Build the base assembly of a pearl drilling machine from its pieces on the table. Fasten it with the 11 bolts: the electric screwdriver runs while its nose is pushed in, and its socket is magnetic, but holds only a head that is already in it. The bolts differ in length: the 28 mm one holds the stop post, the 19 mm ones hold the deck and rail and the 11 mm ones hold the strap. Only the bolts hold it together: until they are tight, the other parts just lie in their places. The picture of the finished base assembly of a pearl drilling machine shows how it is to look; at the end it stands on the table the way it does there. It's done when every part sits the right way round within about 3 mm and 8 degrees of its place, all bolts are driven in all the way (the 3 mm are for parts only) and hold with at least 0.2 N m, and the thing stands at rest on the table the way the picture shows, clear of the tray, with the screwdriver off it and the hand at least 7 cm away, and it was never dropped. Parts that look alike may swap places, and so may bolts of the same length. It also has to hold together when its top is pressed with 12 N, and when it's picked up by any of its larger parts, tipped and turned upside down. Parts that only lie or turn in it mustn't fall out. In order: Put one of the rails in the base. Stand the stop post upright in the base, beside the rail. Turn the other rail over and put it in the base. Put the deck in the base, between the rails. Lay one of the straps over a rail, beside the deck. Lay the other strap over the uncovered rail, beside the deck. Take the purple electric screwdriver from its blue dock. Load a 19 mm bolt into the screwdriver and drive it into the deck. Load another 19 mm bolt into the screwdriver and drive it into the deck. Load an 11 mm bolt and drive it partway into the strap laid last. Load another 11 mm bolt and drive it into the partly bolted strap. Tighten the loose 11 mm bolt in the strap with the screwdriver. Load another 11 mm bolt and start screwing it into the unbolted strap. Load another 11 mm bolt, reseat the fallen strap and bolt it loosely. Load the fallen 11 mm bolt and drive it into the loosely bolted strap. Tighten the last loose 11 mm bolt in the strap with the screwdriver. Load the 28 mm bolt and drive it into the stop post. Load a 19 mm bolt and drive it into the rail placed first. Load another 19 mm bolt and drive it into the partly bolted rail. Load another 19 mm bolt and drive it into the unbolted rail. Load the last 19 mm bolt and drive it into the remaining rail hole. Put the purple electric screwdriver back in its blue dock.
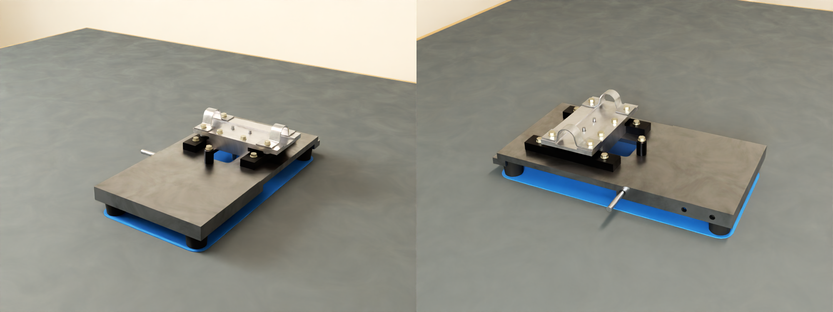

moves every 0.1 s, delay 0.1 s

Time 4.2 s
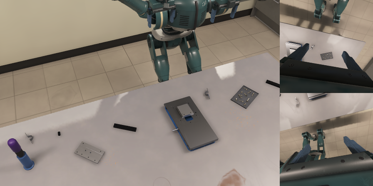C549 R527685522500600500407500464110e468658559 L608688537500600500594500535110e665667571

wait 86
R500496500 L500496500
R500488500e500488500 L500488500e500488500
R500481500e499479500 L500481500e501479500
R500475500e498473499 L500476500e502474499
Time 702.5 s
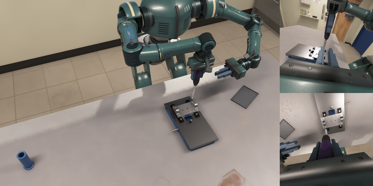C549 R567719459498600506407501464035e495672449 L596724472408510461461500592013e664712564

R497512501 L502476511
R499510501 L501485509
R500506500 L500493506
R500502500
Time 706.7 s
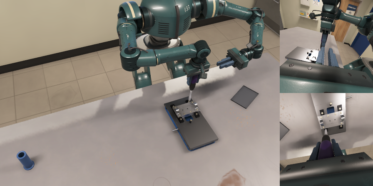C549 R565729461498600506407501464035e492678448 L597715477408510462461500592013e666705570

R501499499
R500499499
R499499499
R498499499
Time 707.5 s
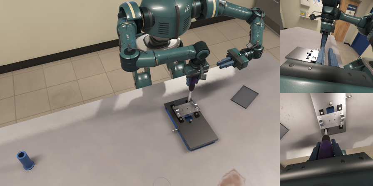C549 R564730461498600507407501464035e491679448 L597715476408510462461500592013e666705570

R501499501
hold
hold
R500499499
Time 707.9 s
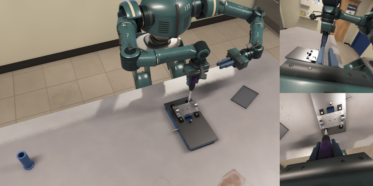C549 R565730461498600506407500464035e491678448 L597715476408510462461500592013e666704570

hold
R500499500
hold
hold
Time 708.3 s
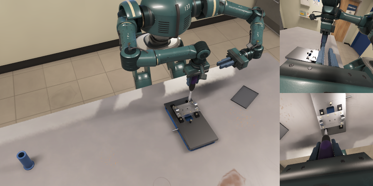C549 R565730461498600506407500464035e491678448 L597715476408510462461500592013e666704570

hold
R500500500
R500503500
R500506500
R499507501
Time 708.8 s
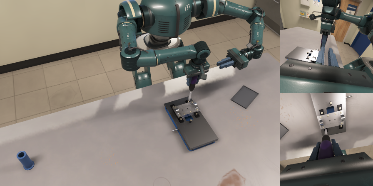C549 R565730461498600506407500464035e492678448 L597715476408510462461500592013e666704570

R499507501
R498508501
hold
hold
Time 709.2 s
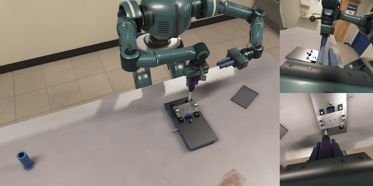C549 R564732461498600506407501464035e491679448 L597715477408510462461500592013e666704570

hold
hold
R499504501
hold
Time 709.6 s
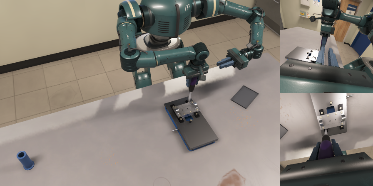C549 R564732461499600506407501464035e491679448 L597715477408510462461500592013e666704570

hold
Re501510500
R499505501
hold
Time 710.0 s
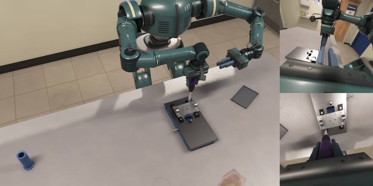C549 R564732461499600505407501464035e491680448 L597715477408510462461500592013e666704570

hold
hold
R499505500
hold
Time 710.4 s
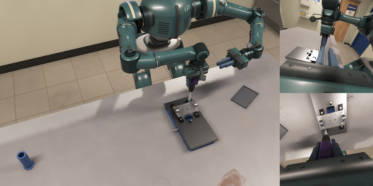C549 R564732461499600505407501464035e491681448 L597715477408510462461500592013e666705570

R499505501
R499506501
hold
R499505501501500501500
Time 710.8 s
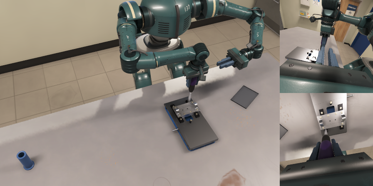C549 R564733461499600506407501464035e491681448 L597715477408510462461500592013e666705570

hold
hold
hold
R499505501
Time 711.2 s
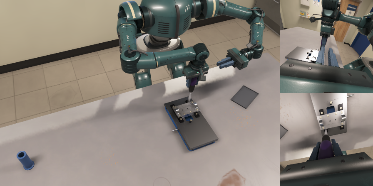C549 R564733461498600506407501464035e491681448 L597715477408510462461500592013e666705570

hold
hold
R499506501
hold
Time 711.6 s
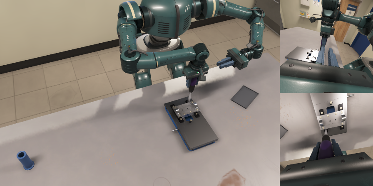C549 R564733461498600506407501464035e491681448 L597715477408510462461500592013e666705570

hold
hold
hold
hold
